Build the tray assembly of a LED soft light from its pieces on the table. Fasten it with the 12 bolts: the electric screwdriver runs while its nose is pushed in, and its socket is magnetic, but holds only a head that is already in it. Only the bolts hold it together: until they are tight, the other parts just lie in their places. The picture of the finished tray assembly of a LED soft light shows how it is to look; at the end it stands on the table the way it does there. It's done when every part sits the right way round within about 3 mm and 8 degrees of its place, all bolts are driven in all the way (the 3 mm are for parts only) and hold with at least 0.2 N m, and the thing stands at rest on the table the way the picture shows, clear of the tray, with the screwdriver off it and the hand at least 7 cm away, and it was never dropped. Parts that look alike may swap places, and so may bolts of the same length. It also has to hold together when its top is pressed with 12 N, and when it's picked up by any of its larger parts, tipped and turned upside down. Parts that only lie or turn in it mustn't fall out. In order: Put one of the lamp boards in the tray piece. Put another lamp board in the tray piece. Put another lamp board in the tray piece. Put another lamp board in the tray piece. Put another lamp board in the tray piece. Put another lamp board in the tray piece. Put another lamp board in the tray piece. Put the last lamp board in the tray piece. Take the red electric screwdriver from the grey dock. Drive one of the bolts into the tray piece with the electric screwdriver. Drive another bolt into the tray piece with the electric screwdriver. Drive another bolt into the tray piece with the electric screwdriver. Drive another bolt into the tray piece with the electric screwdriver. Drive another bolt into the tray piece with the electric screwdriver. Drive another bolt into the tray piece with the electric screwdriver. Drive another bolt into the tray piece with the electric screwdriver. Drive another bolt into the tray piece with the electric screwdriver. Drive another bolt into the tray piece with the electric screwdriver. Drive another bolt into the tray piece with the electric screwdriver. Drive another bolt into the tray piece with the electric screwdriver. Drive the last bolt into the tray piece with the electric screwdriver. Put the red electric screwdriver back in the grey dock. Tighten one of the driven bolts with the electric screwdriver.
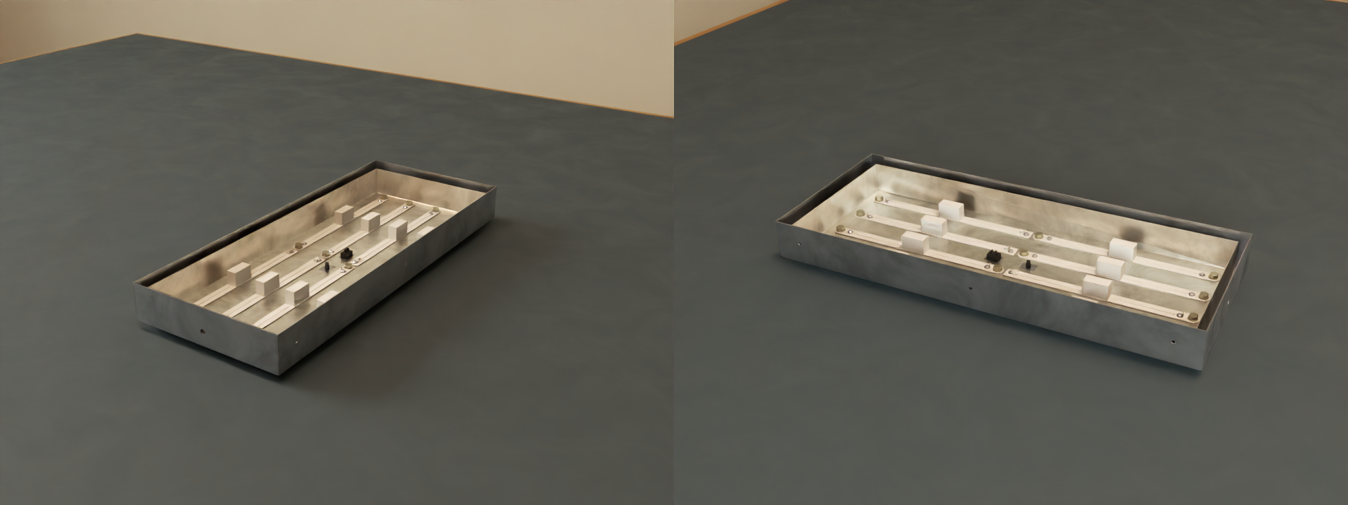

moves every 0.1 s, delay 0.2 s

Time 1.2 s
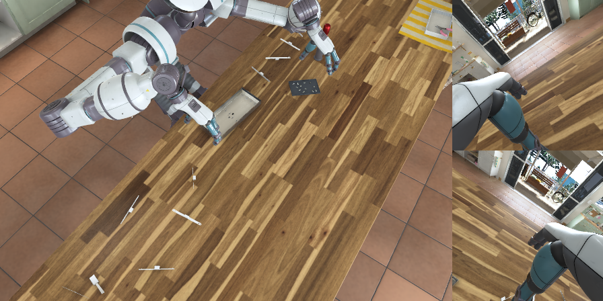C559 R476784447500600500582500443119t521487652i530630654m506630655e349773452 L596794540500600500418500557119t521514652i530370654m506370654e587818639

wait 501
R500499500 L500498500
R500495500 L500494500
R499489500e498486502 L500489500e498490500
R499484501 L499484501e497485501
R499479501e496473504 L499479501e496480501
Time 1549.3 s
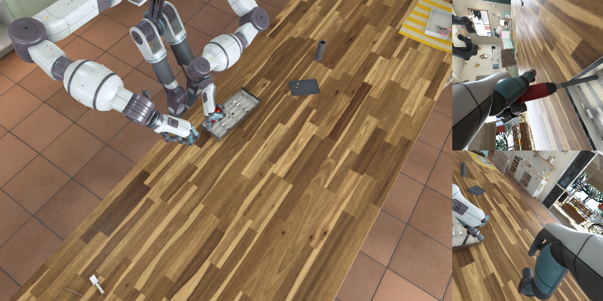C559 R456797440500600500600500492017t525532633i526585635m509555593e333719493 L503829490577560480527497596000t585383598i531459584m507458571e532805619

L510501493504500507500
L505493496
L504488497
L504487497
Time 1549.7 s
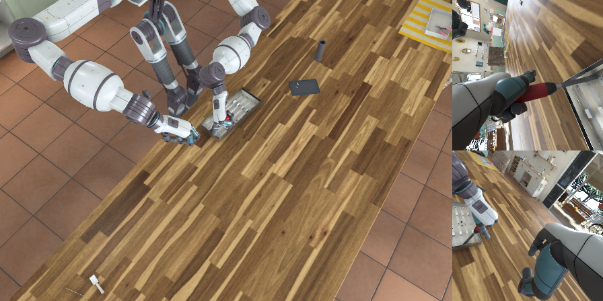C559 R457798440500600500600500492017t525532633i526585635m509555593e333720493 L509834486566574488528490595000t585383598i531459584m507458572e533802617

L504489498e506493497
L503493499500500501500
hold
hold
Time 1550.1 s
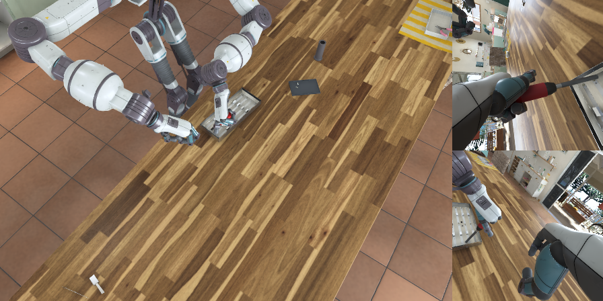C559 R456797440500600500600500492017t525532633i526585635m509555593e333720493 L511829485566574487529491595000t585383598i531459584m507458572e535800616

L500499500
hold
hold
hold
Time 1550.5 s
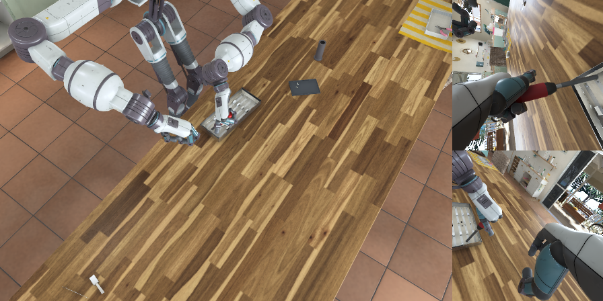C559 R456797440500600500600500492017t525532633i526585635m509555593e333720493 L512829485566574487528491595000t585383598i531459584m507458572e535799616

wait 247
Le510487497
Le519473494
Le523466492
Le521465491
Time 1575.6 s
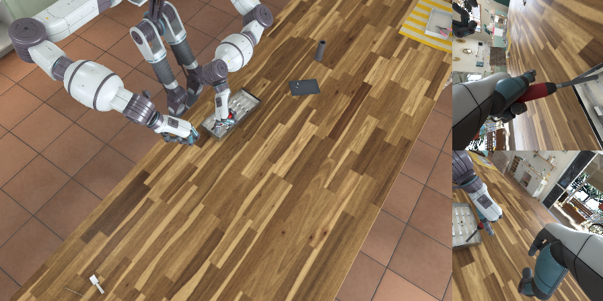C559 R456798440500600500600500492017t525532633i526585635m509555593e334720493 L512829485566574487528491595000t585383598i531459584m507458572e537798615

Le520465490
Le518463490
Le515463489
Le513461489
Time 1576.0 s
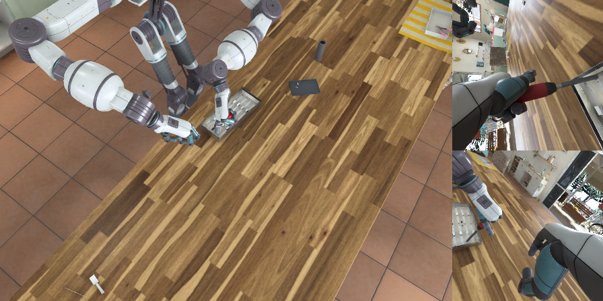C559 R457798440500600500600500492017t525532633i526585635m509555593e334720493 L512829484566574487528491595000t585383598i531459584m507458572e545783611

Le511461488
Le509461488
L499499500e506461487
Le504460487
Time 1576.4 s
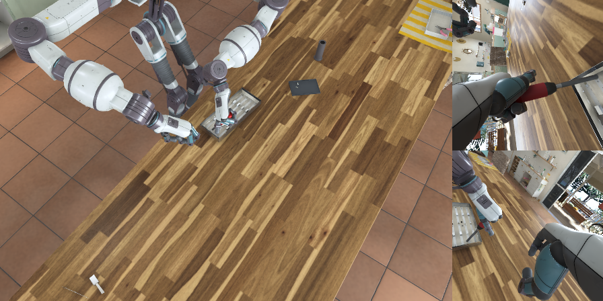C559 R456798440500600500600500492017t525532633i526585635m509555593e334720493 L512829485566574487528491596000t585383598i531459584m507458572e551768607

Le502460487
Le500461487
Le497460486
Le495460486
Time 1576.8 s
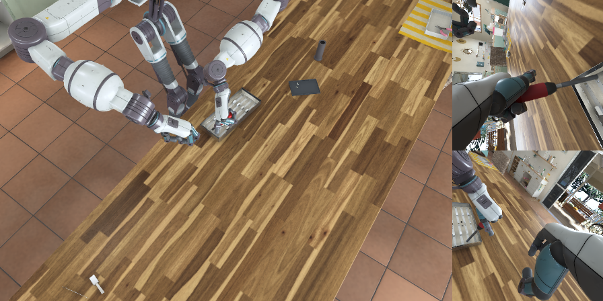C559 R456798440500600500600500492017t525532633i526585635m509555593e334720493 L512829485566574487528491596000t585383598i531459584m507458572e553751601

Le493461486
Le491464486
hold
hold
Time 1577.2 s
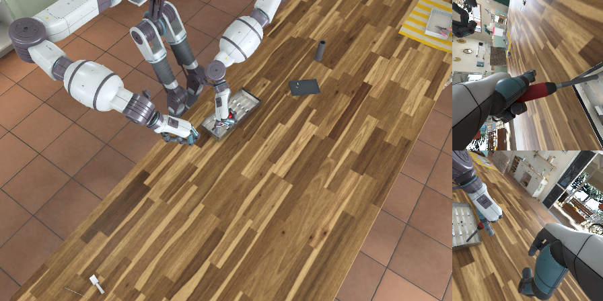C559 R456798440500600500600500492017t525532633i526585635m509555593e334720493 L512829485566574487528491596000t585383598i531459584m507458572e550735595

Le500498500
hold
hold
hold
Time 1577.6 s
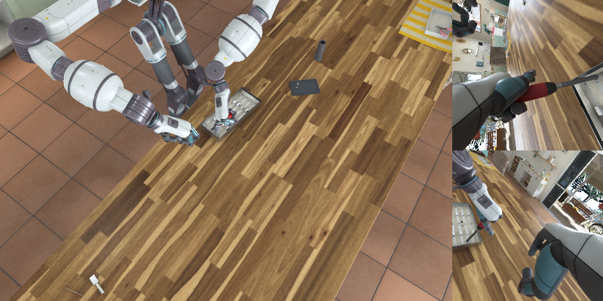C559 R456798440500600500600500492017t525532633i526585635m509555593e334720493 L512829485566574488528491596000t585383598i531459584m507458572e549730593

L500498500
L501493500e504501503
L504487503501500501500e509504509
L515481510503498501500e519513521
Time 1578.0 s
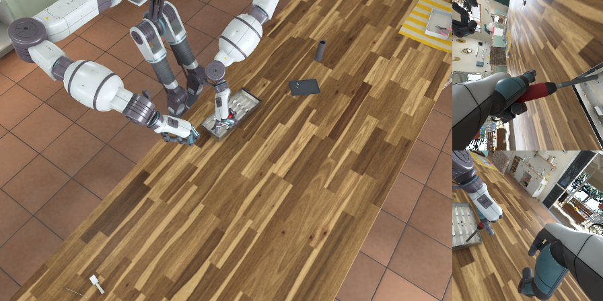C559 R456798440500600500600500492017t525532633i526585635m509555593e334720493 L512829484566574488528491596000t585383598i531459584m507458572e549729593

L529478517505495501500e522508526
L540486523509490501500
L544493525513486501500
L545501527517482502500
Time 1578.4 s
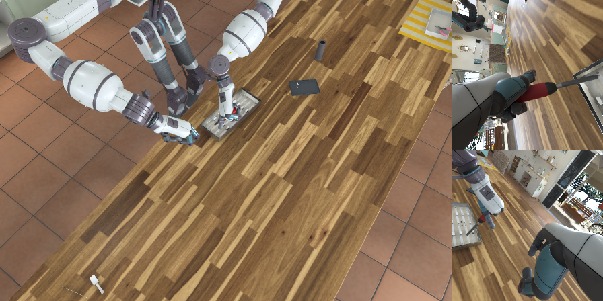C559 R456798440500600500600500492017t525532633i526585635m509555593e333720493 L518822488566575493525487596000t585383598i531459584m507458572e555732600

L545504529519478503500e502492501
L545505532519475504500
L545506536518473504500
L543505540516472505500e504505506
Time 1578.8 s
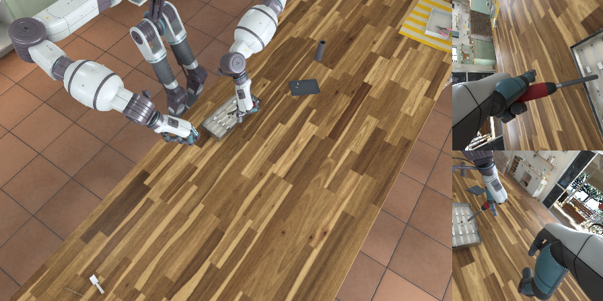C559 R456798440500600500600500492017t525532633i526585635m509555593e334720493 L536822501562575524503467594000t585383598i531459584m507458572e559729604

L539505543514472505500
L536504546511472504500
L533505549510471504500e514507521
L530503551508471504500
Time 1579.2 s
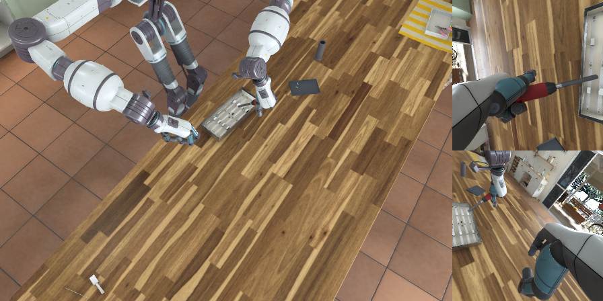C559 R457797440500600500600500492017t525532633i526585635m509555593e333719493 L553824519541568560472446580000t585383598i531459584m507458572e561731607

L526502552507470504500e518505530
L521502554506470504500e519502534
L517501554504469503500e519497537
L514501556503468503500
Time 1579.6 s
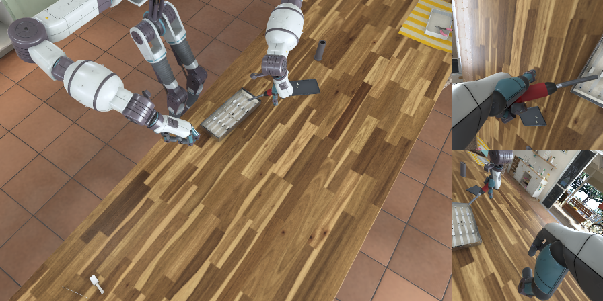C559 R456798440500600500600500492017t525532633i526585635m509555593e333720493 L564825541508562578447436556000t585383598i531459584m507458572e568734618

L511502559502467502500e521503554
L506503560500467502500
L502500558499466501500
L497502555499465500500e515504567
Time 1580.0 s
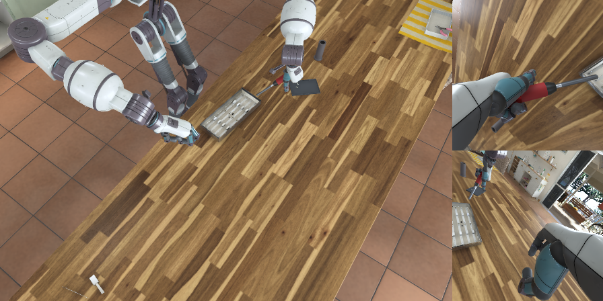C559 R456798440500600500600500492017t525532633i526585635m509555593e333720493 L568826564470558576432432525000t585383598i531459584m507458572e576735637

L493504552498465499500
L490505546498466498500
L487505542497466498500e502503565
L485506536497465498500
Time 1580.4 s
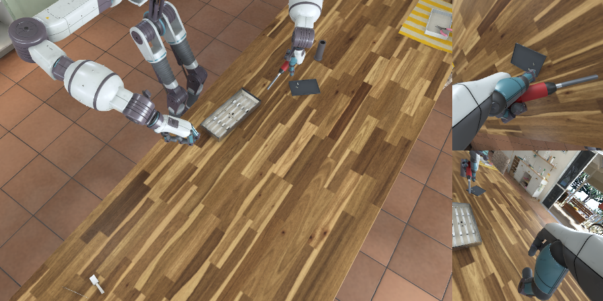C559 R457798441500600500600500492017t525532633i526585635m509555593e333720493 L566827586439560552427432492000t585383598i531459584m507458572e583736665

L485507531497465497500
L486511526497466497500e492513557
L490512522496467497500
L497515519497470497500
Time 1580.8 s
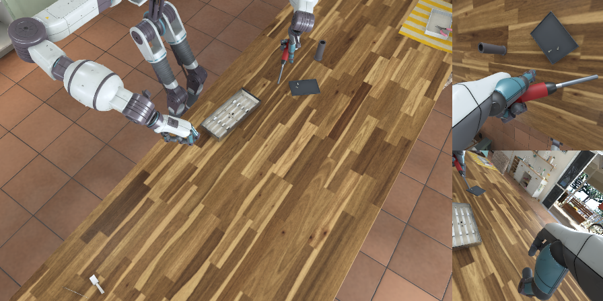C559 R456797441501600500600499492017t525532633i526585635m509555593e333720493 L559830600424564514436434460000t585383598i531459584m507458572e582739690

L504517517498474498500
L512521516498481498500
L516523515498487499500
L514523511499493499500
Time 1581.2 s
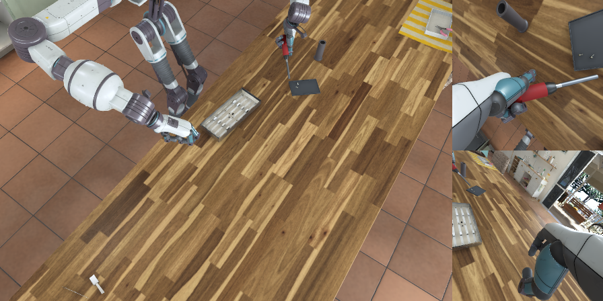C559 R456797441501600500600499492017t525532633i526585635m509555593e333720493 L558837607428567480456434439000t585383598i531459584m507458572e578743709

L510522506499497499500e498504503
L505517503
L502509501
L500504501
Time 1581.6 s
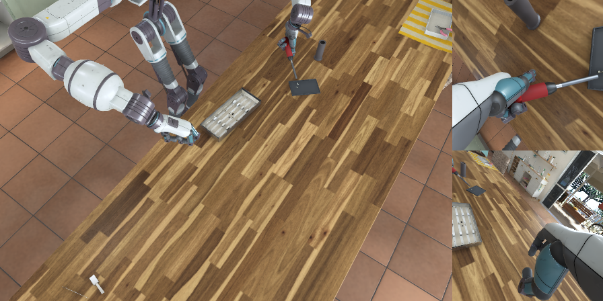C559 R457797441500600500600500492017t525532633i526585635m509555593e333720493 L563847611432567470464433435000t585383598i531459584m507458572e576746714

hold
L500499500500500498500
hold
hold
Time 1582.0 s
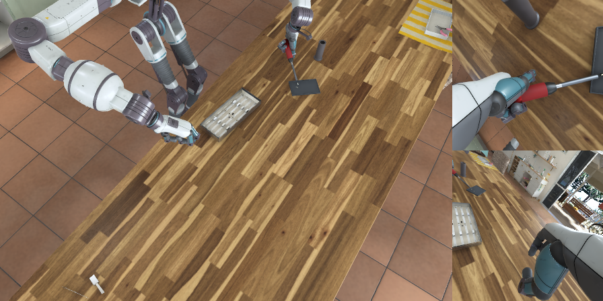C559 R456798440500600500600500492017t525532633i526585635m509555593e334719493 L564849611432567469464433435000t585383598i531459584m507458572e576747714

hold
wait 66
L503499502500502499500
L507497504499505499500
L515496508499511500500
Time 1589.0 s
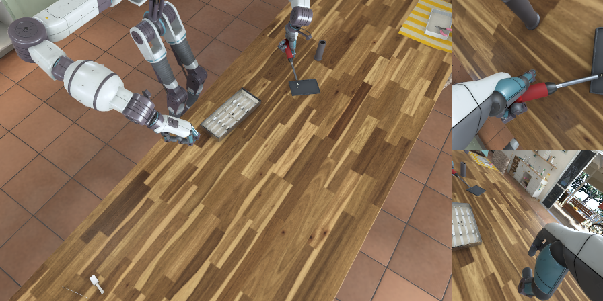C559 R456798440500600500600500492017t525532633i526585635m509555593e334719493 L564849611433567469463434435000t585383598i531459584m507458572e576747714

L524496511499516501500
L521499509499514500500
L510502505
L501503501500502499500
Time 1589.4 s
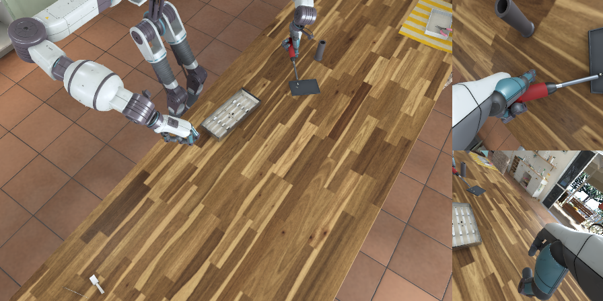C559 R456797441500600500600500492017t525532633i526585635m509555593e333719493 L569848615428566479455433442000t585383598i531459584m507458572e576746714

hold
L500499500
hold
hold
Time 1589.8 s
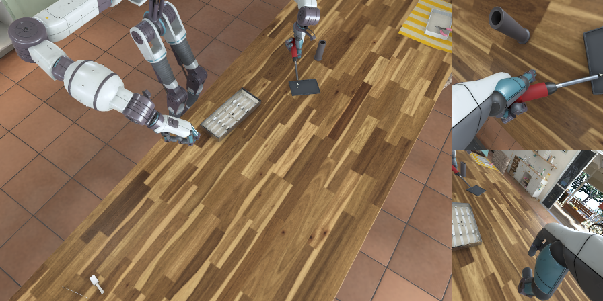C559 R456798440500600500600500492017t525532633i526585635m509555593e334719493 L572849616427566483451432445000t585383598i531459584m507458572e576746713

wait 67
L500501499
L499503498
L500505497
L500506497
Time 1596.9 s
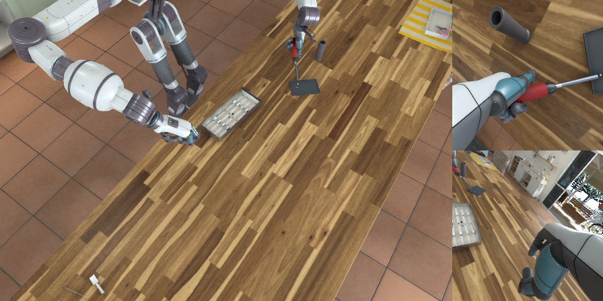C559 R456797440500600500600500492017t525532633i526585635m509555593e334719493 L572849616427566483451432445000t585383598i531459584m507458572e576746713

L501505497
L500503497
L500501496
L500501496
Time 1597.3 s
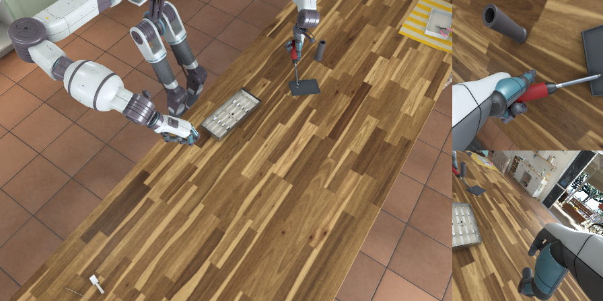C559 R456798440500600500600500492017t525532633i526585635m509555593e334720493 L572852615427566483451432445000t585383598i531459584m507458572e576748711

L501501497
L500501497
L500501497
L501501496
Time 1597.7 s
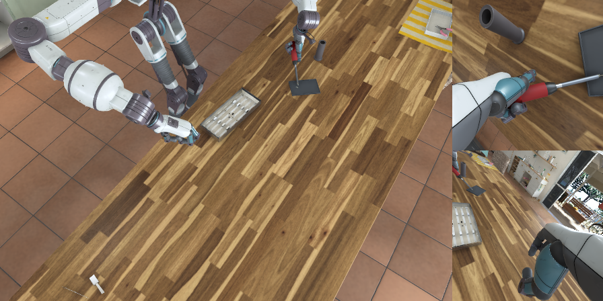C559 R456798440500600500600500492017t525532633i526585635m509555593e334719493 L572852613427567483451432445000t585383598i531459584m507458572e577748710

L501500495
L501500494
L501500493e503498491
L501500492
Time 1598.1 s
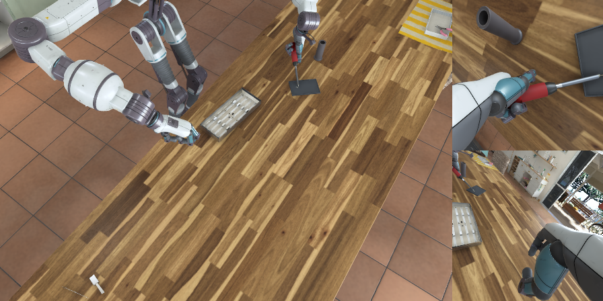C559 R456798441500600500600500492017t525532633i526585635m509555593e334719493 L572853611427567483451432445000t585383598i531459584m507458572e577749709

L501500491
L500500490
L501500490
L502499491
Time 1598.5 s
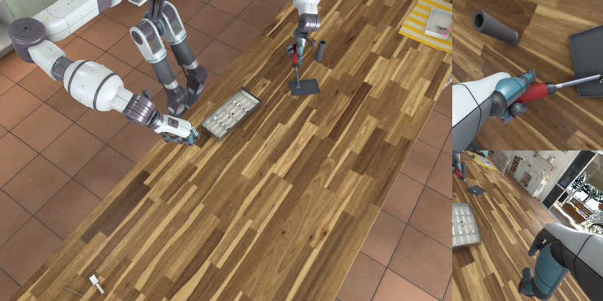C559 R456798440500600500600500492017t525532633i526585635m509555593e334720493 L573853608428567483451432445000t585383598i531459584m507458572e578749706

L502499491
L502500491
L501500491
L501499492
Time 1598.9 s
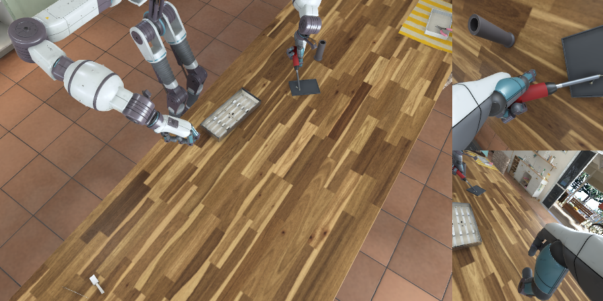C559 R456797441500600500600500492017t525532633i526585635m509555593e334720493 L573853604427567483451432445000t585383598i531459584m507458572e578749702

L501499492
L502499492
L501500493
L501500495
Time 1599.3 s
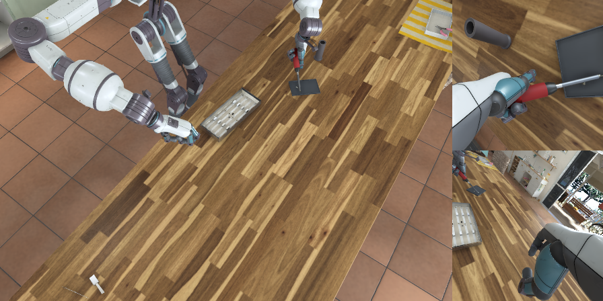C559 R456797441500600500600500492017t525532633i526585635m509555593e334720493 L574853600427567483451432445000t585383598i531459584m507458572e579750699

hold
hold
hold
hold
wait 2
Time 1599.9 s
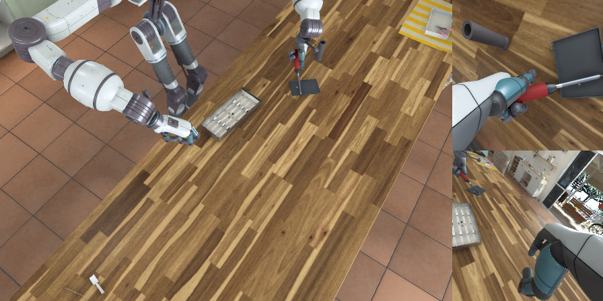C559 R456798440500600500600500492017t525532633i526585635m509555593e334720493 L574853599427567483451432445000t585383598i531459584m507458572e579751697

hold
hold
hold
L500499500
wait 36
L500499501
L499498501
L499496501
L500495501
L500495502
L499494503
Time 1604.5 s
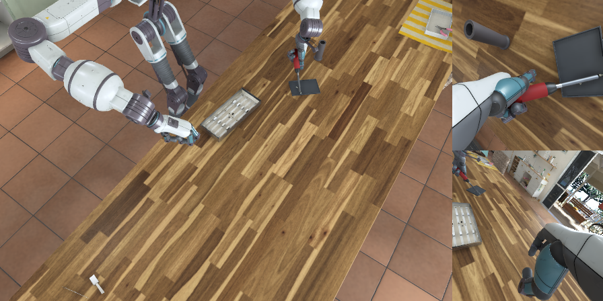C559 R456798440500600500600500492017t525532633i526585635m509555593e334720493 L574852599427567483451432445000t585383598i531459584m507458572e579750697

L499493503
L500494503
L500495502500500500500
hold
